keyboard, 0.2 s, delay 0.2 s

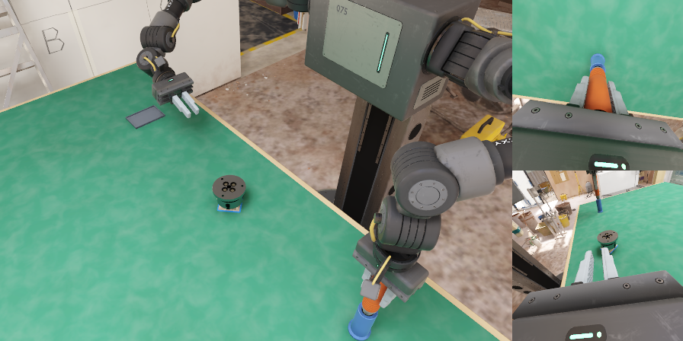R -182 648 886, 61 29 -74, -77 -1 -64, 17. L 221 657 344, 0 100 0, -62 0 78, 33. Base. Camera 827, 0 71 71, 100 0 0

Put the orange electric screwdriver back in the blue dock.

L> x33
